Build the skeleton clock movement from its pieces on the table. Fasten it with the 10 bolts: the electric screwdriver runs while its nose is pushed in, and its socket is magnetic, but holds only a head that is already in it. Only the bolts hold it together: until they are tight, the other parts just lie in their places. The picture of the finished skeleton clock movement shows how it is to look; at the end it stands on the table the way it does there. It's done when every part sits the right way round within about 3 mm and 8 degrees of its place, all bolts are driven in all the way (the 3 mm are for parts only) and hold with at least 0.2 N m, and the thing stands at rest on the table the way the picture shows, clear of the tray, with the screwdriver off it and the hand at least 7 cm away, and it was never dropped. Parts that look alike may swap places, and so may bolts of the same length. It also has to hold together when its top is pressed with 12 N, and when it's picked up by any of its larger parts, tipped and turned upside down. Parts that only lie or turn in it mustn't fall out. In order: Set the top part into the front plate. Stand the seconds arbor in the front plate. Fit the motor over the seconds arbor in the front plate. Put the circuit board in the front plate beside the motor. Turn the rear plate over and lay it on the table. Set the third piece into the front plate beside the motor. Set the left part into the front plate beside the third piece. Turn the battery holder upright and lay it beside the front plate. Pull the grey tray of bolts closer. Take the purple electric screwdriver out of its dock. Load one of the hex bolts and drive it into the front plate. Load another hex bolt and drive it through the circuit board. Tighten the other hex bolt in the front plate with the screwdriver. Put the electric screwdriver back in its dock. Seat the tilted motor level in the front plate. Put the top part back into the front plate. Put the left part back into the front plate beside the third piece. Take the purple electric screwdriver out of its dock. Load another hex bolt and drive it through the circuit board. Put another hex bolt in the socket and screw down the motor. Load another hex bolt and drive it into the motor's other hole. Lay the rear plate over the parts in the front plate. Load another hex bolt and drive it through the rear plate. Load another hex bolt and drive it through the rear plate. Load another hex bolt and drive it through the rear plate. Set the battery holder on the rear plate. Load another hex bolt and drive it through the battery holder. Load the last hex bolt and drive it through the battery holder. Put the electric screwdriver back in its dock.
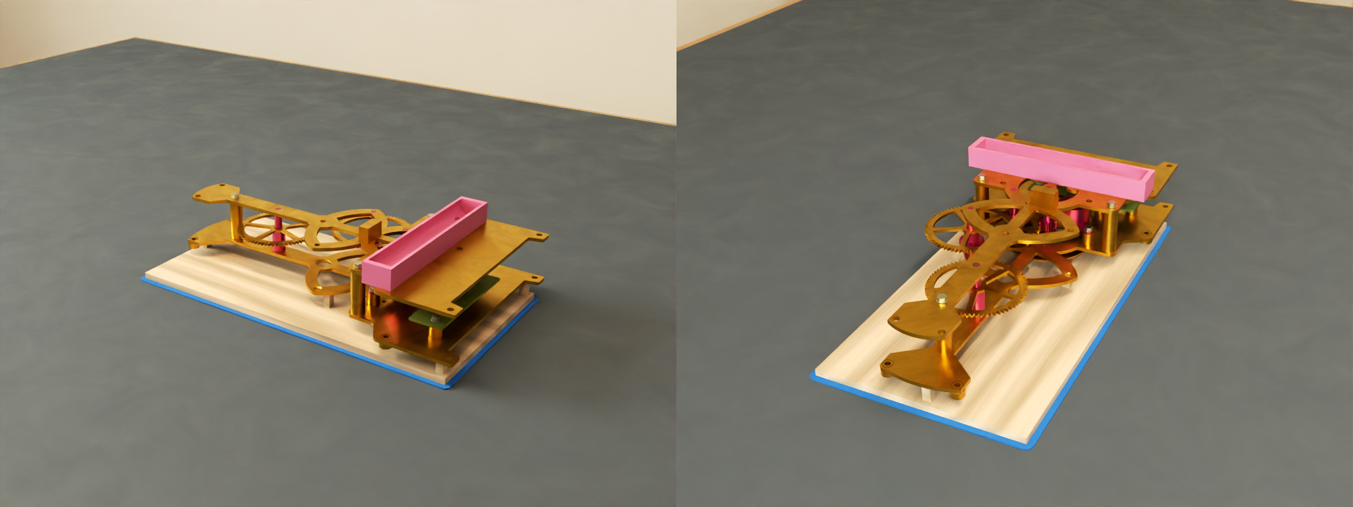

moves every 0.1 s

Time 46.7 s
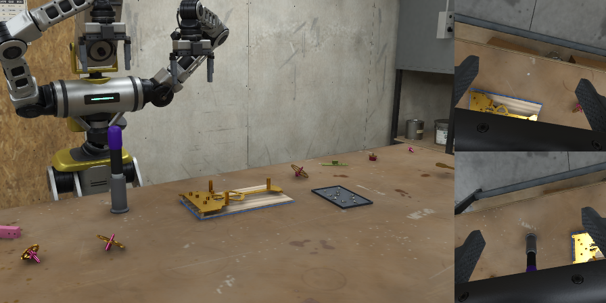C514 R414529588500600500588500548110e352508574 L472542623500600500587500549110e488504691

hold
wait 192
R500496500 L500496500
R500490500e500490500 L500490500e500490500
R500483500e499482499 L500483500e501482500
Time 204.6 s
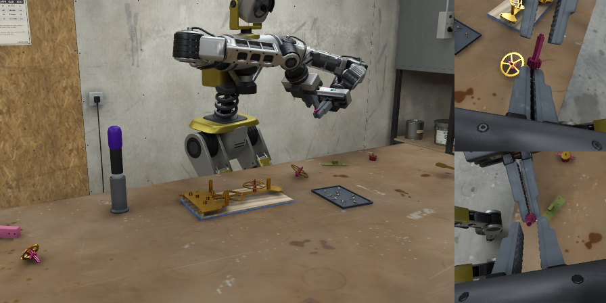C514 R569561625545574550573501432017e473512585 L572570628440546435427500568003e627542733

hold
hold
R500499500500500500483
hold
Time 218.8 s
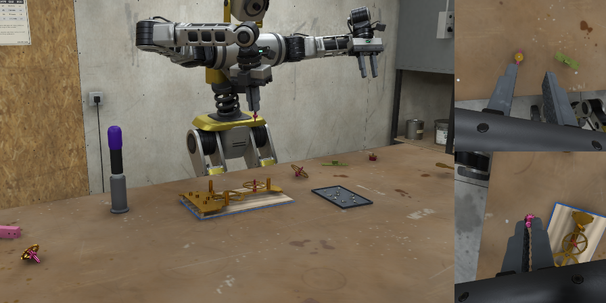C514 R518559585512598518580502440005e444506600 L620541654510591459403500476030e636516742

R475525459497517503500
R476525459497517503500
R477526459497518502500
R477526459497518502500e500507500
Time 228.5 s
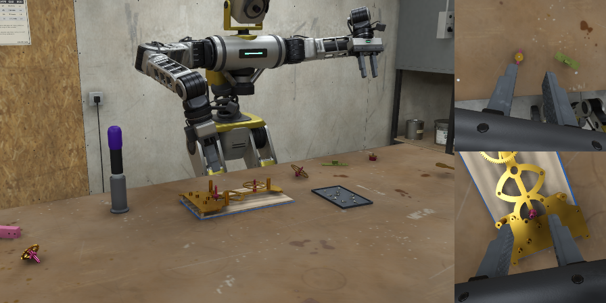C514 R492587540525597507526500403050e444522598 L620541654510591459403500476030e636518741

R500500500
hold
hold
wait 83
L500503500501502499494
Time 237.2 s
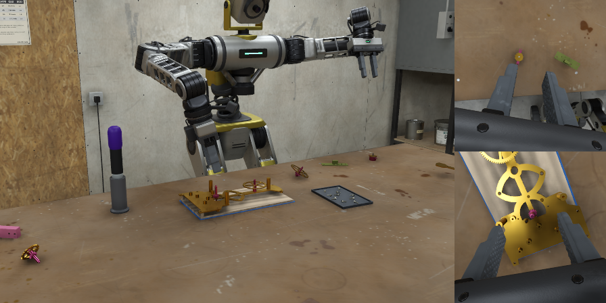C514 R492587540525597507526500403060e444522598 L620541654510591459403500476030e636518741

L501512498504509498500
L502521496507516496500
L503527495509521495500
L504529494510524494500
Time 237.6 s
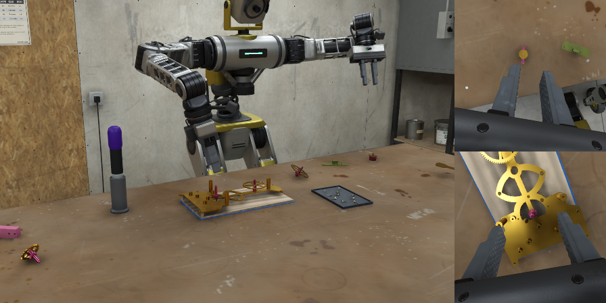C514 R492587540525597507526500403060e444522598 L621549653507594466400507497024e637519738

L504531494510525494500
L504532495510525495500
L504532496510525495500
L504531496509526496500
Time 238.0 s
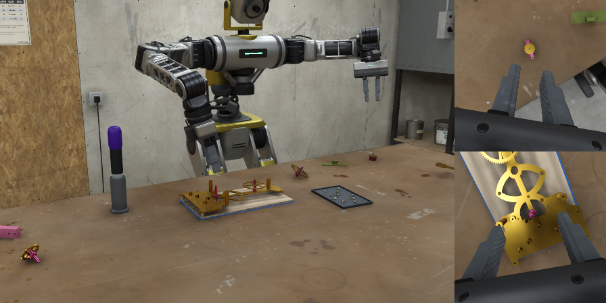C514 R492587540525597507526500403060e444522598 L623563651504598478407512536024e638521732

L504531496509526498500
L504531495509526499500
L504531495509526499500e501505481
Re501498500 L504529495508524499500
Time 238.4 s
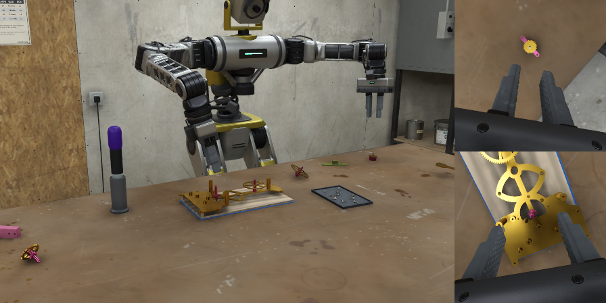C514 R492587540525597507526500403060e444522598 L624575649500599490425507566024e638524724

L504524495507521499500
L502522497505516499500
L501520498503509500500
L501514499501504500500
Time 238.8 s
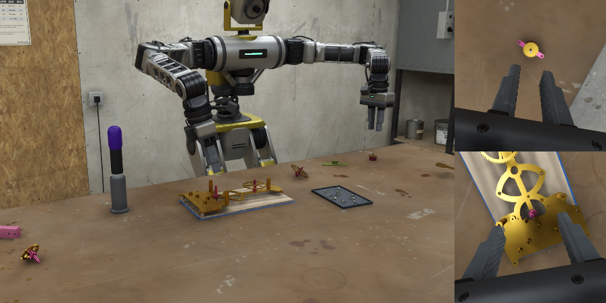C514 R492587540525597507526500403060e444522598 L626587647500600500448500585024e638527718

L500507500
L500502500
hold
hold
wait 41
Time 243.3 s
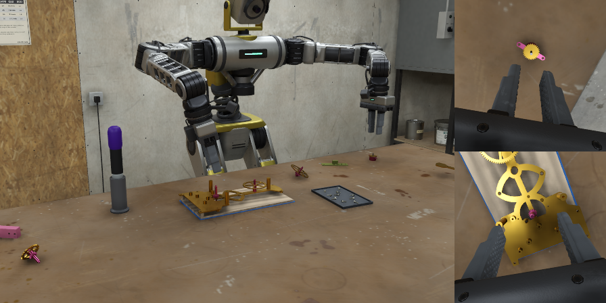C514 R492587540525597507526500403060e444522598 L626589647500600500448500586024e638527718

L500502500500499500491
L500510501500492500500
L500519502500485500500
L500526502500485500500
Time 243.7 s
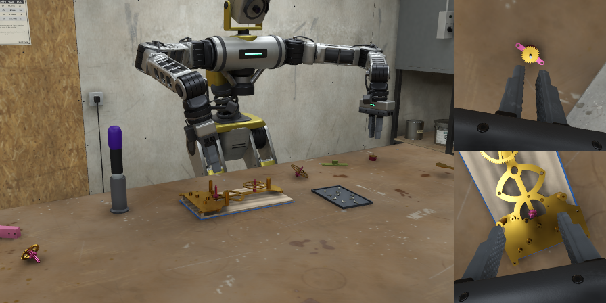C514 R492587540525597507526500403060e444522598 L626594648500600500437500577015e638529718

L500529500500489500500
L500524500
L499517501
L500509501
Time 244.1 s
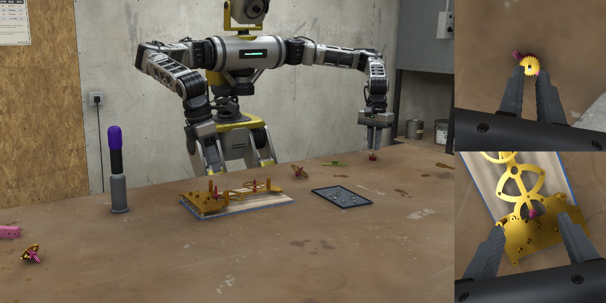C514 R492587540525597507526500403060e444522598 L626603648500600500432500573015e637533717

hold
hold
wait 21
L499503500500499500500
L499508499
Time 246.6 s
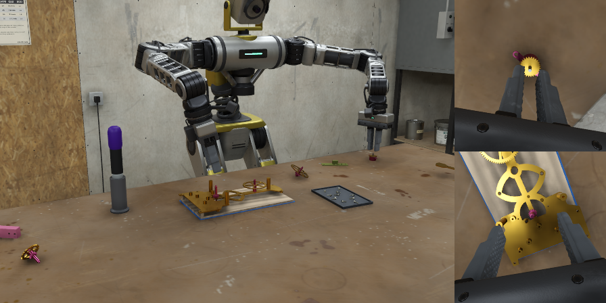C514 R492587540525597507526500403060e444522598 L626604648500600500431500573015e637533717

L500511499
L500510500
L500506500
hold
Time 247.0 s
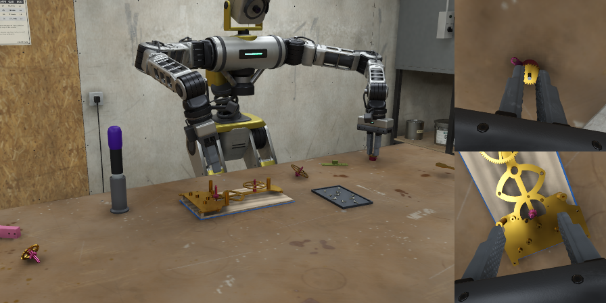C514 R492587540525597507526500403060e444522598 L626608648500600500431500572015e637535716

hold
L500500500500500500485
hold
hold
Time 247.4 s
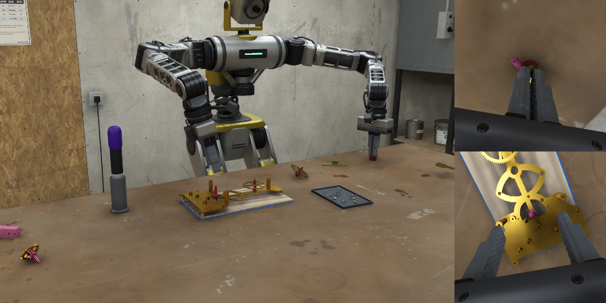C514 R492587540525597507526500403060e444522598 L626608648500600500431500572003e637535716

hold
hold
hold
hold
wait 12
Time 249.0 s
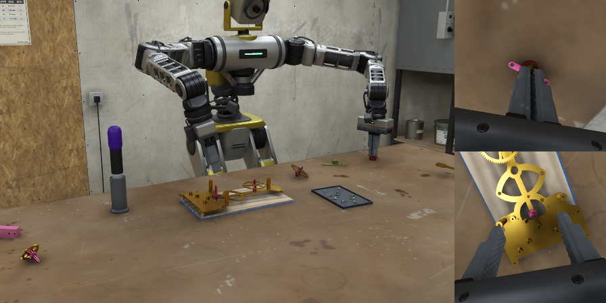C514 R492587540525597507526500403060e444522598 L626608648500600500431500572003e637535716

R503499505502501498496 L499493499
R510496516507503493500 L496479499500499501500
R515494528511505489500 L486468496498496506500
R518493535514507486500 L470469490495492515500
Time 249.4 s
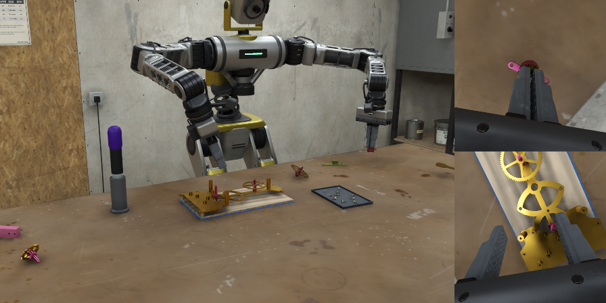C514 R497585548536592516521509403056e441522599 L621599646493600497428497570003e637532717

R522492538516508484500 L457476484493490522500
R524492538517509483500 L453484481493489524500
R525491539517508483500 L452487480492488525500
R525490539518508483500 L451486480492487525500e499506501
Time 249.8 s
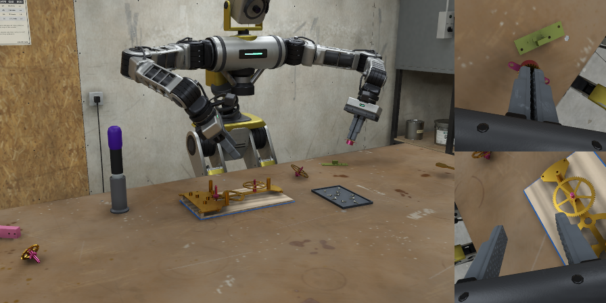C514 R507582565560574531514529405056e432526603 L601591638460590482422477558003e637534718

R525489539519507484500 L452485480492488525500
R523489539519506484500 L453484479493489526500
R523490539519505484500 L453484479494489527500
R522490539520504485500e493509506 L453485480496491528500
